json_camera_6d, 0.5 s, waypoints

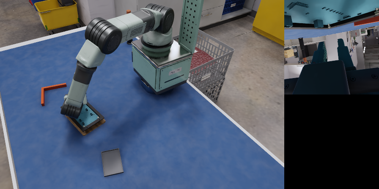R -318 -4 1121, -15 -27 95, -98 13 -12, 26. Camera 1602, 0 -72 -69
{"arm": {"position": [-0.318, -0.004, 1.121], "rotation": [0.091, 0.955, 0.284, -0.984, 0.130, -0.120], "gripper": 0.026}}

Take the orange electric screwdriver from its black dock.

{"arm": {"position": [-0.308, -0.133, 1.188], "rotation": [-0.062, 0.997, 0.049, -0.996, -0.065, 0.056], "gripper": 0.026}}
